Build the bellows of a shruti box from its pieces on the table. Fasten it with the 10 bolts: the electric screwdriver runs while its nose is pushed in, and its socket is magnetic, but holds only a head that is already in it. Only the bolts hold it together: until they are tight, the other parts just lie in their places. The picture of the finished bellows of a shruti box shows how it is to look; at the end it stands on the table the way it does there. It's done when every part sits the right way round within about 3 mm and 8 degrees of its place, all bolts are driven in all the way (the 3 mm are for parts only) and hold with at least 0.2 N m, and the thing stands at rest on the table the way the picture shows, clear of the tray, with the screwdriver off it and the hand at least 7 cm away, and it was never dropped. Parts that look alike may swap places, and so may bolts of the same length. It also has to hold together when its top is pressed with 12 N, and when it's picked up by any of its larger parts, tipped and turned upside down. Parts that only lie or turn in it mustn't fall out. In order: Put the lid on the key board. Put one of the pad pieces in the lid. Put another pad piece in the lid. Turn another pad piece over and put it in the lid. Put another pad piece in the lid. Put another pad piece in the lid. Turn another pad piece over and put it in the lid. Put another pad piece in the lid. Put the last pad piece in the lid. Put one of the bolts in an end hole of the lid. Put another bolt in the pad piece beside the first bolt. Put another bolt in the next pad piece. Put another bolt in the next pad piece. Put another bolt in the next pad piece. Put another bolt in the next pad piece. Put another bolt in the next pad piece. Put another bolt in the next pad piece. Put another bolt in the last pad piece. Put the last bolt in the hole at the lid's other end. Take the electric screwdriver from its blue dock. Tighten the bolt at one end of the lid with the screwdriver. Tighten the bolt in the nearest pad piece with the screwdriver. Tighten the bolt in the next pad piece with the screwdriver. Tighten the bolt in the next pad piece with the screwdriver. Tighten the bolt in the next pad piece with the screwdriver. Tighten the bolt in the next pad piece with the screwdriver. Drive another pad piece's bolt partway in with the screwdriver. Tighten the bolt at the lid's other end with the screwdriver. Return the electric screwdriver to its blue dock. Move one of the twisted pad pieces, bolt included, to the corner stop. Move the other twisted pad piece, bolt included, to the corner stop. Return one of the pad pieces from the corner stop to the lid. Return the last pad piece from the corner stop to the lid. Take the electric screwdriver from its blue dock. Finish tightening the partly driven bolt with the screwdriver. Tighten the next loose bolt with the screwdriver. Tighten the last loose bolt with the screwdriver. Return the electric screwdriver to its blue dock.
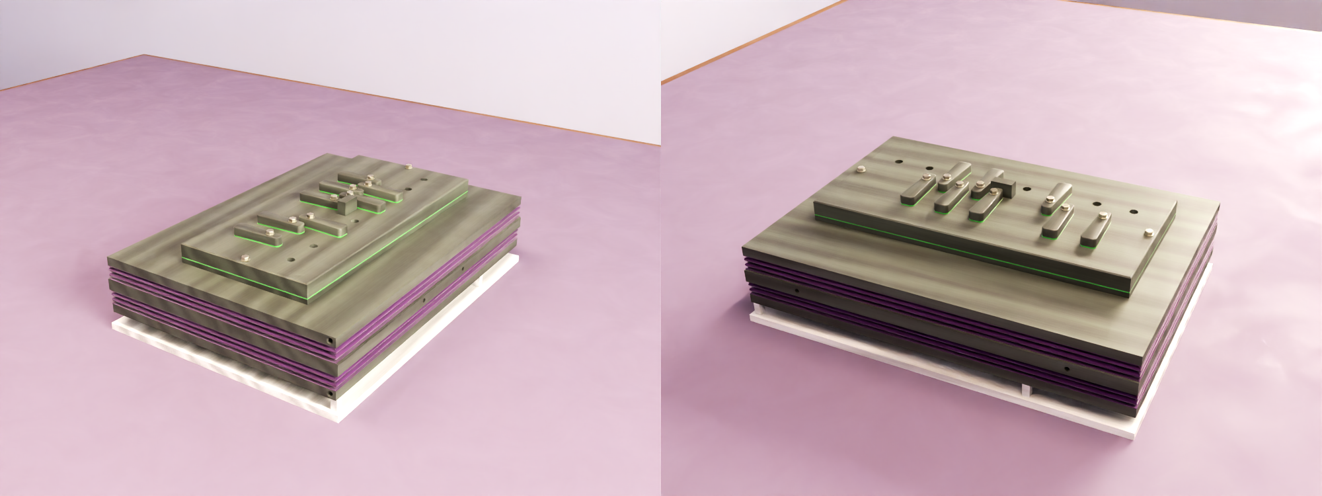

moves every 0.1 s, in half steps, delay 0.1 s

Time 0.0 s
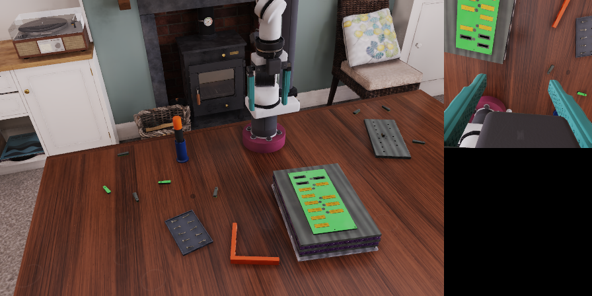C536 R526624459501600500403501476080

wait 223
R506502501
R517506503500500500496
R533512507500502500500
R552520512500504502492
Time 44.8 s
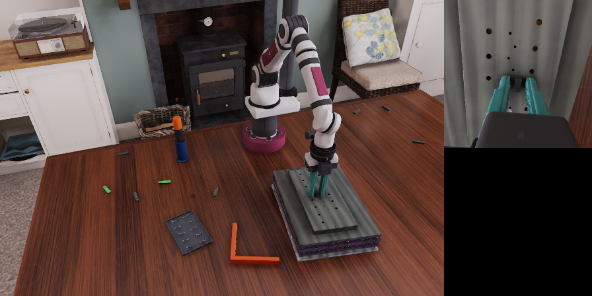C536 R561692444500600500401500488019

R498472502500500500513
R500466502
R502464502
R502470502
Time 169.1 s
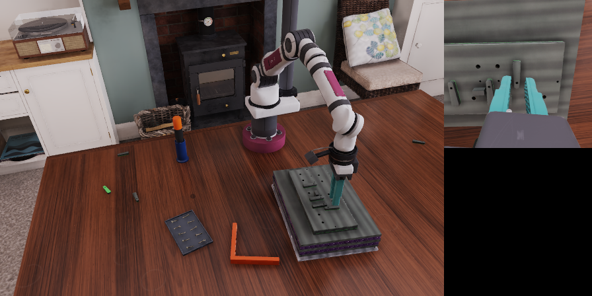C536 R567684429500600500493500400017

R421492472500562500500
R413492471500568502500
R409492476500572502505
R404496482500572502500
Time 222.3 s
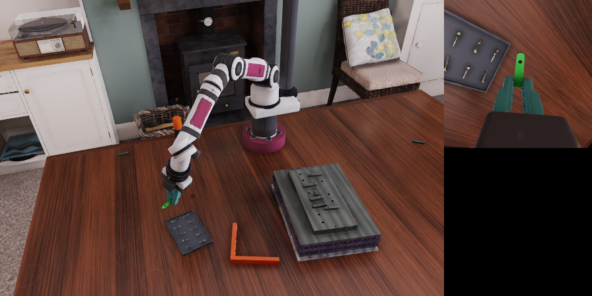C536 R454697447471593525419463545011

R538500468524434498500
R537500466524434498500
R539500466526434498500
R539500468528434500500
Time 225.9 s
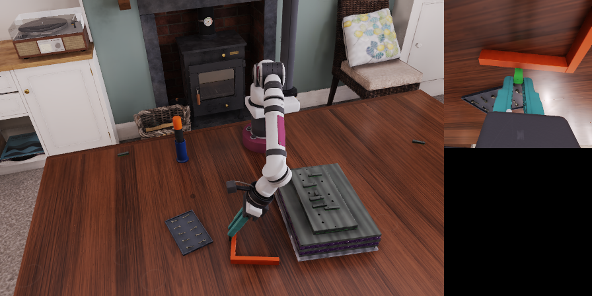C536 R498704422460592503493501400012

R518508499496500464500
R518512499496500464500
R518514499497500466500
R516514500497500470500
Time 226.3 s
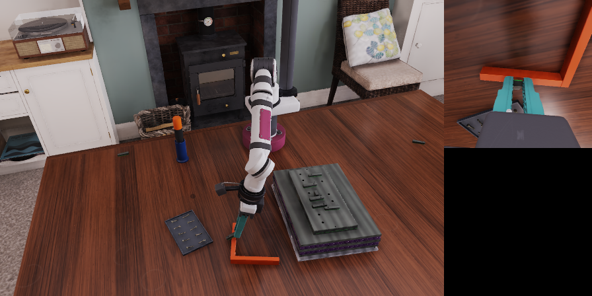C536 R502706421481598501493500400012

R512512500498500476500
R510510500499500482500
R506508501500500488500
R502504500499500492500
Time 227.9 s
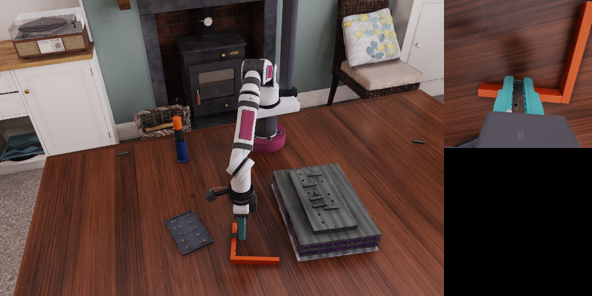C536 R506705422500600500493500400011

R527454504502498500500
R540444508502496500500
R556438510500496500500
R571438511500494500500
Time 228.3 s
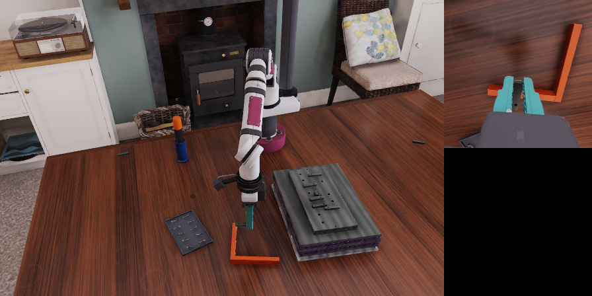C536 R514694423500600500495500400011

R581442512502494500500
R585444515502492500500
R592446516502492498500
R596454518502492498500
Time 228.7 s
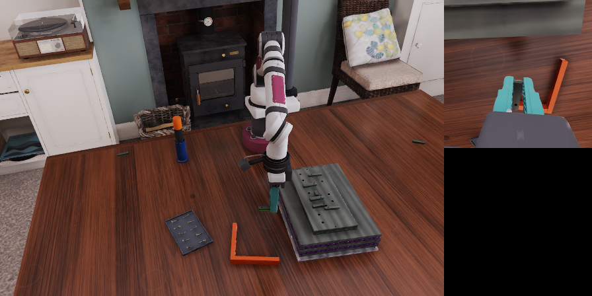C536 R532682426499600500501500400011

R599470523502492498500
R599486527502492498500
R598500529502492500500
R600510531500492500500
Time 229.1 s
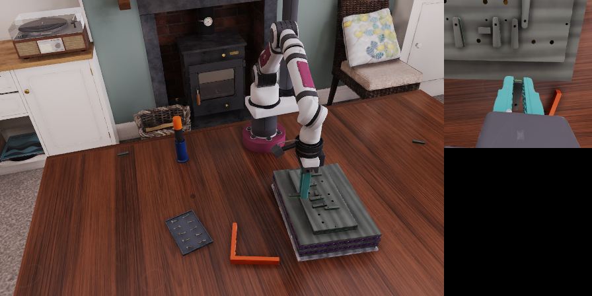C536 R553678432499600500507500400011

R594522530500492498500
R579534526502492498500
R564540520502494498500
R545536513
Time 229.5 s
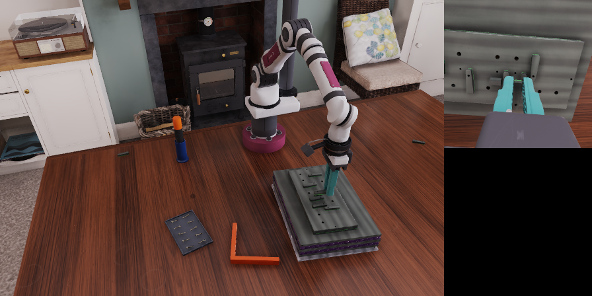C536 R570684437499600500512500401011

R525530506500498498500
R510520500
R504510499
hold
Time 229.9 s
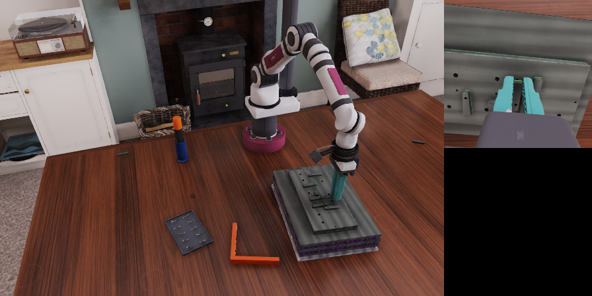C536 R573689438499600500513500401011

hold
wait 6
R500502500
R500504498
R500506500
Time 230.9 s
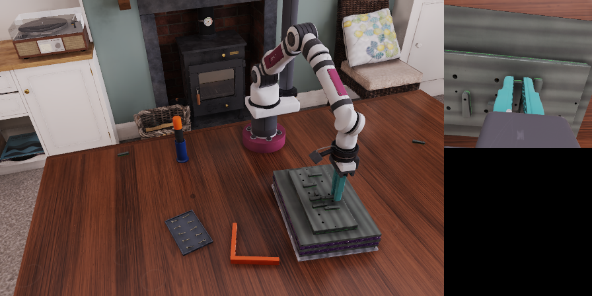C536 R573689438500600500513500401011

R500510502
R500512502
R500512500
R502510500
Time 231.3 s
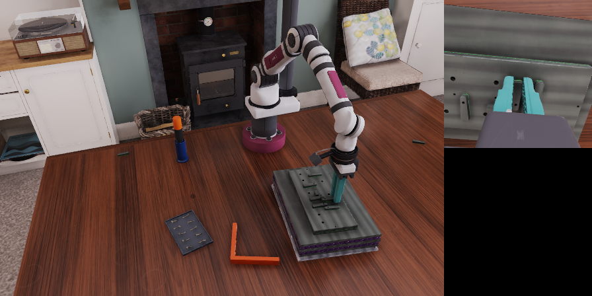C536 R573691438500600500513500401011

R502508500
hold
R500504502
hold
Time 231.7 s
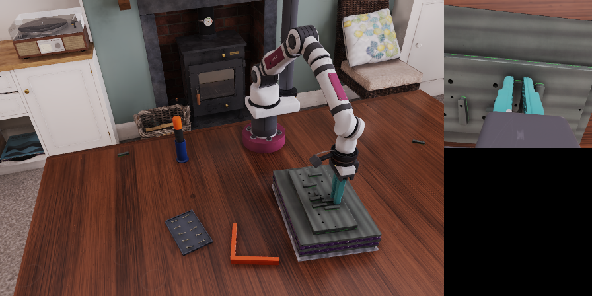C536 R574693438500600500513500401011

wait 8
R500504502500500500506
hold
R498502502
hold
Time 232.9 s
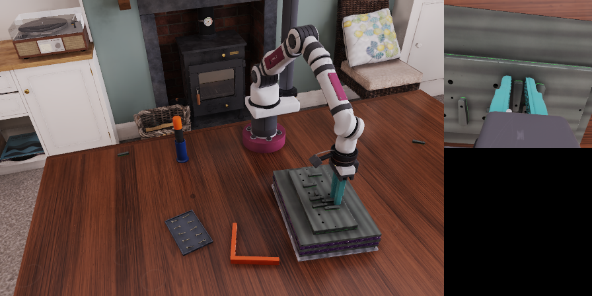C536 R574693438500600500513500401017

R500498500
R502492500
R502484498
R500476498
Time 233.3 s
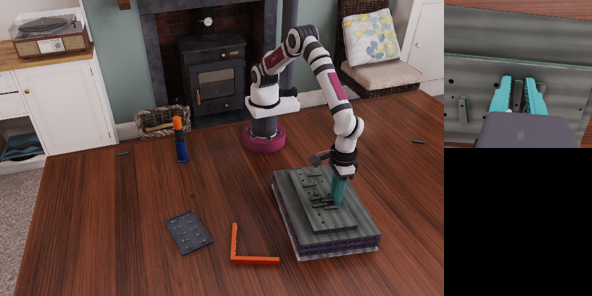C536 R574691438500600500513500401017

R500472498
R500476500
R500482500
R500490500
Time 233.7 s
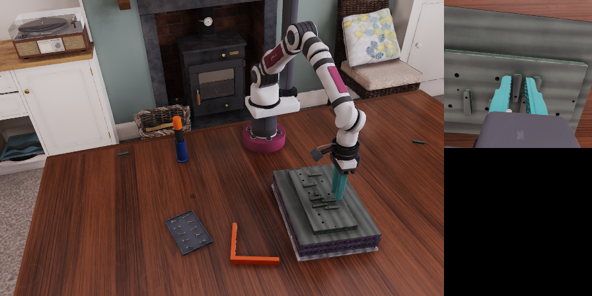C536 R574686438500600500513500401017

hold
hold
hold
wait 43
R502498502
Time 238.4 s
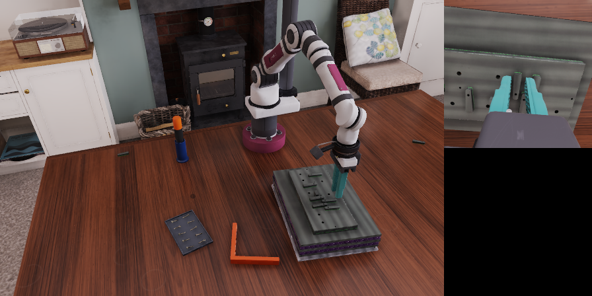C536 R574686438500600500513500401017

R507496505
R513494508500502500500
R529492516500504500500
R546490525500506500504
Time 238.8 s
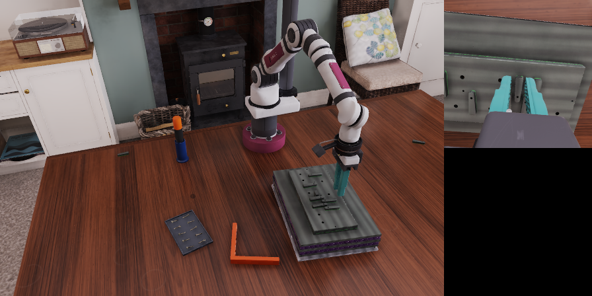C536 R577684440499600500511500401017

R564490537498508498500
R578492545498510498500
R585492550498510498500
R587494551498510498500
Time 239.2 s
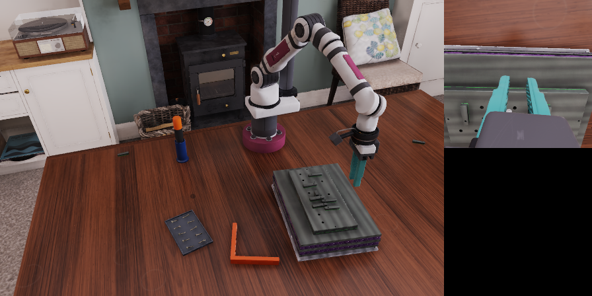C536 R593682450500600498504498400021

R587500553499512496500
R588506555499512496500
R586506558499510496500
R584502560499510496503
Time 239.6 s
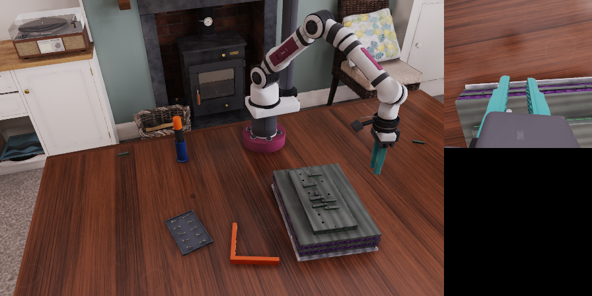C536 R612683462500600496496496400021

R585502566499510494500
R584506572499510494500
R581508568501510496500
R581512564501510496497
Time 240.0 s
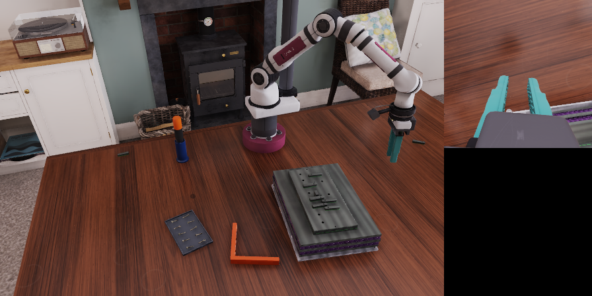C536 R630684476502600495488495401024

R577518567501510494500
R572520572501510494500
R572522576501510494500
R576524575501510494500
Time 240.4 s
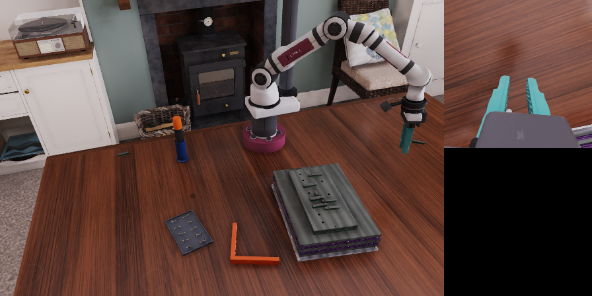C536 R648689494505600494479495402021

R576524575501510494500
R572522576501510494500
R567522579501510494500
R565526581503510493504
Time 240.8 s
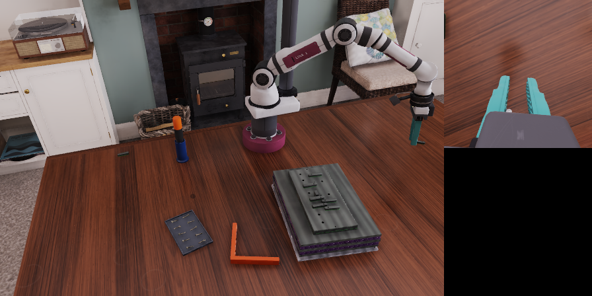C536 R661693509507600494472496404021

R561530580503510493500
R556532576503510493500
R550534573503508493497
R545534568503506495500
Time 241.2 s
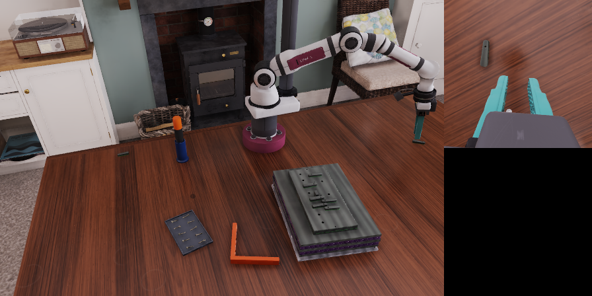C536 R674701527510599495465498406023

R535530553503506495500
R524526535501504496500
R515518518
R509512505
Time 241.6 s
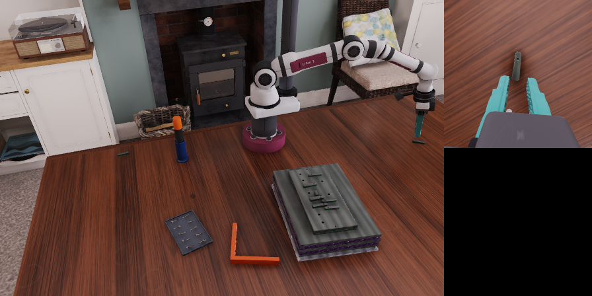C536 R678705534511599495463500407022

hold
hold
hold
hold
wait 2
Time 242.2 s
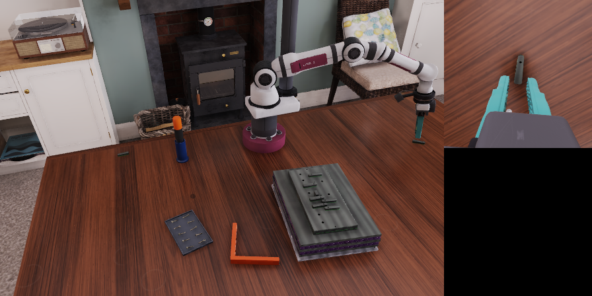C536 R679706534511599495463500407022

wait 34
R500504502
R498508502500502500500
R498512500
R498514500
R500520498500502500500
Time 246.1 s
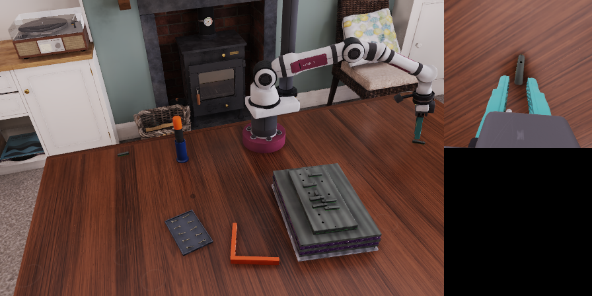C536 R678708534511599495462500408022

R500524498
R500520498
R502514500
R502508500
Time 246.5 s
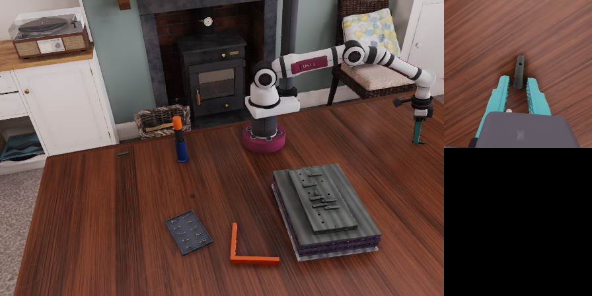C536 R678712534511599495461500408022

R500506498
hold
hold
hold
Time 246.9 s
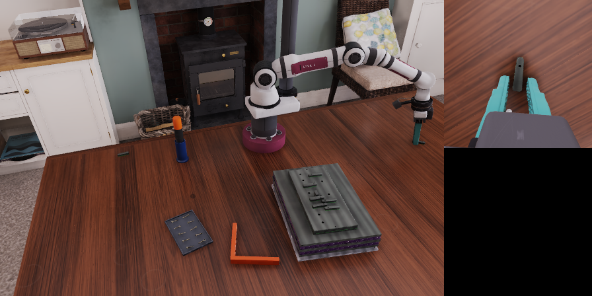C536 R678713533511599495461500408022

R500500500500500500496
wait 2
R500500500500500500496
hold
R500500500500500500496
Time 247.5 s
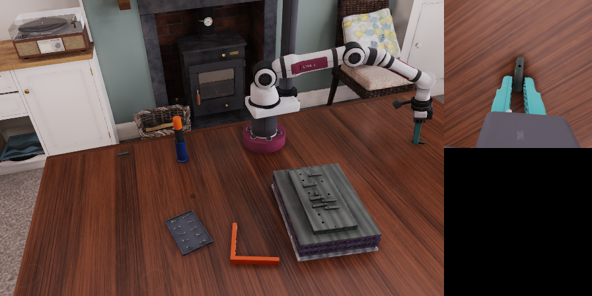C536 R678713534511599495461500408014

hold
R500500500500500500497
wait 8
R500498500
R500492500
R498486498
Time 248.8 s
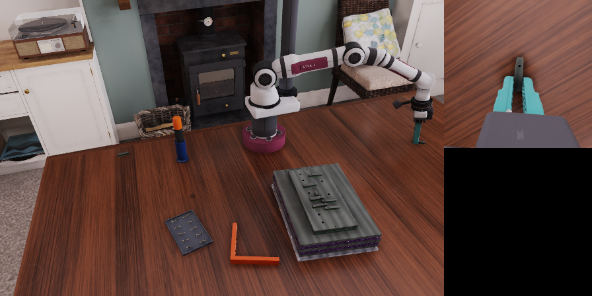C536 R678713534511599495461500408011

R496476488500506500500
R492468477500512500500
R483464458502522502500
R476462439502530502500
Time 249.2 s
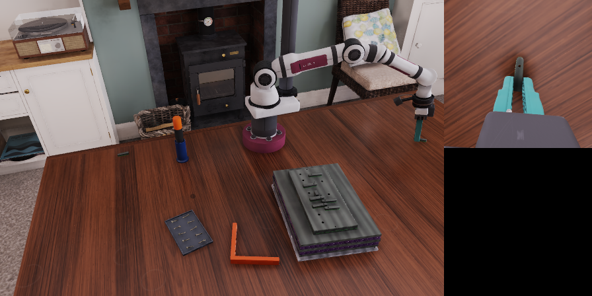C536 R677707530511599495455500411011

R470462422502538502500
R464464412500544502500
R457468407500548502500
R451472406500550502500
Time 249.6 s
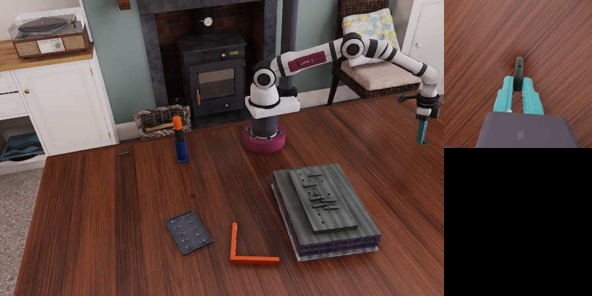C536 R669698510508599493428501431011

R445472409500550502500
R442474412500550502500
R438476416500550502500
R435476421500550502500
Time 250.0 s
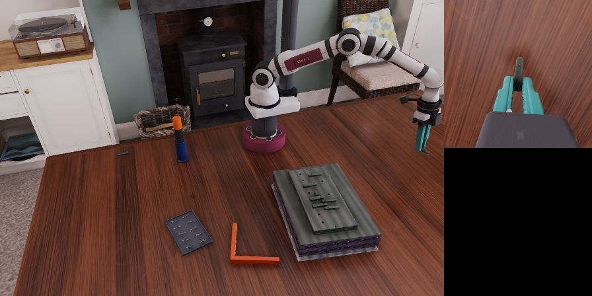C536 R658693493506600492409502458011

R429476422501552504500
R423478421501552504500
R420478425498552502500
R419478432498554502500
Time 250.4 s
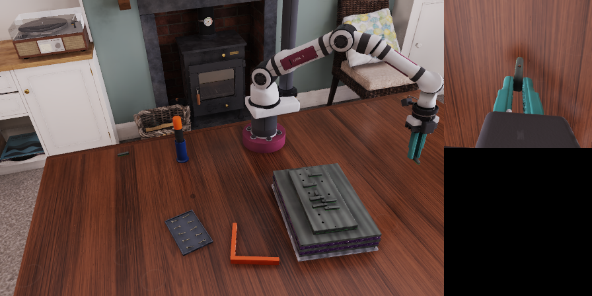C536 R643688475502600492400501495011

R417480434500554502500
R417484436500554502500
R412490441499556504500
R405494446499556504500
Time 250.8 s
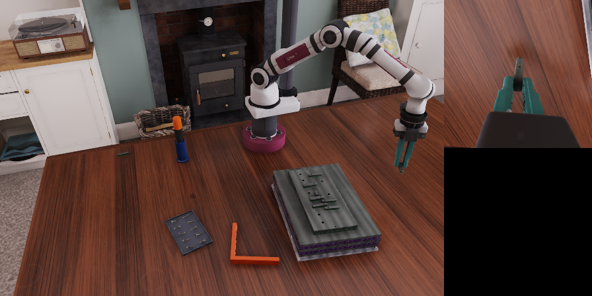C536 R625684461498600492406501535011

R401496451498556502500
R400496453498558502500
R402494458499558504500
R404496468499558504500
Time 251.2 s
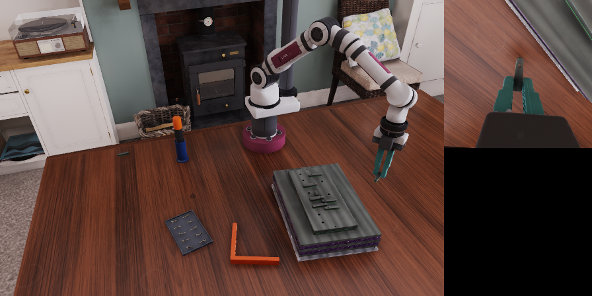C536 R603683450494600493430500571011

R401502475499558504500
R398508479499558504500
R407512486499554504500
R420516490499546504500
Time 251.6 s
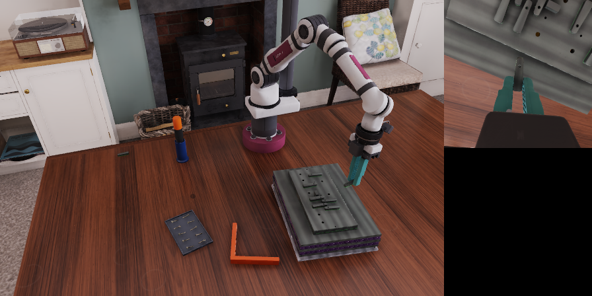C536 R580684445490599497470500595011

R443518495498532502500
R463518498498520502500
R482514501500510502500
R494510501
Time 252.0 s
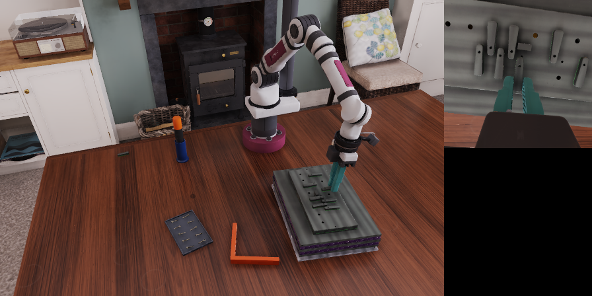C536 R571688444489599498487500599011

R500506502
hold
hold
hold
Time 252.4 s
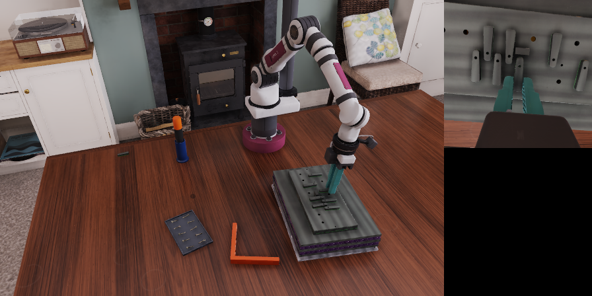C536 R571689445488599498487500599011

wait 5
R500502500
R498506500
R498508500500502500500
R498510500
R500512500500502500500
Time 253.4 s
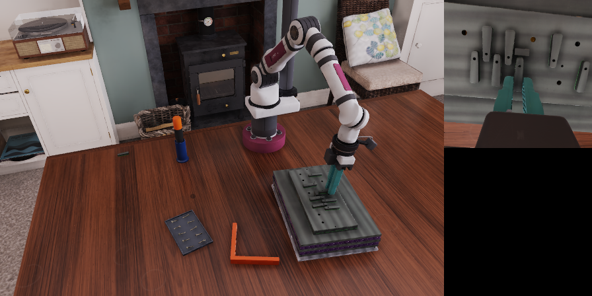C536 R570690445488599499488500599011

R500510498
R500508498
R500506500
R498504500
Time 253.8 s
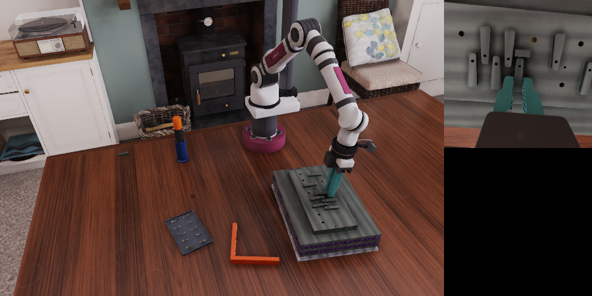C536 R570692445488599499489500599011

hold
hold
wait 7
R498502500500500500506
hold
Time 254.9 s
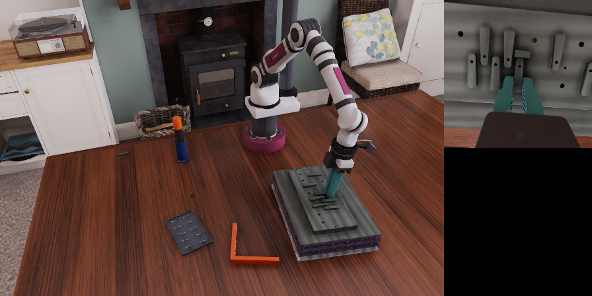C536 R570692445488599499489500599011

hold
R500500500
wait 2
R500496500
R502488500
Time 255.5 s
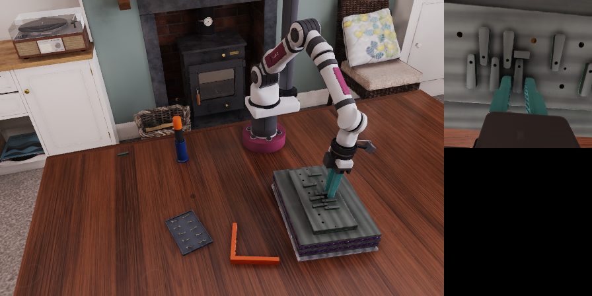C536 R570693445488599499489500599017

R502480500
R500474500
R498472500
R498478500
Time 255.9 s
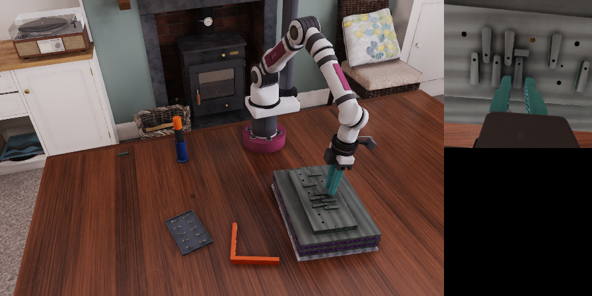C536 R570688445488599498489500599017

R500486498
R500494498
R500498500
hold
